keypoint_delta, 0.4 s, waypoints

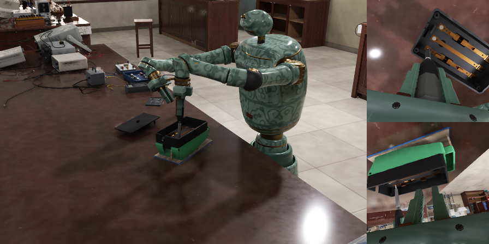R -71 640 1873, 53 72 -45, 64 0 77, 16. L -17 616 1649, -6 100 -6, 26 7 96, 29. Base. Camera 843, 0 37 93, 100 1 0

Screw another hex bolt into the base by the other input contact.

R500500500 L482499484513498504518505523 B500500500
